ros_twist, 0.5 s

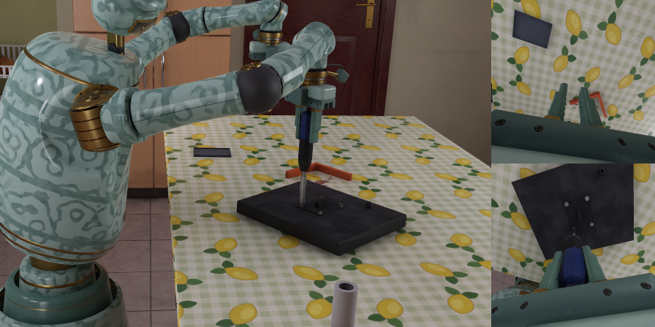R 577 -98 210, 0 0 -100, 57 -82 0, 31. L 571 380 231, 0 0 -100, 100 4 0, 20. Base. Camera 211 -1537 617, 15 94 -31, 99 -14 4

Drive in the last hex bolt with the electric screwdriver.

right_twist: {linear: {x: 0.041, y: -0.084, z: 0.038}, angular: {x: 0.00, y: 0.00, z: 0.00}}
right_gripper: {position: 0.021}
left_twist: {linear: {x: 0.000, y: 0.000, z: 0.000}, angular: {x: 0.00, y: 0.00, z: 0.00}}
left_gripper: {position: 0.020}
cmd_vel: {linear: {x: 0.000, y: 0.000}, angular: {z: 0.000}}
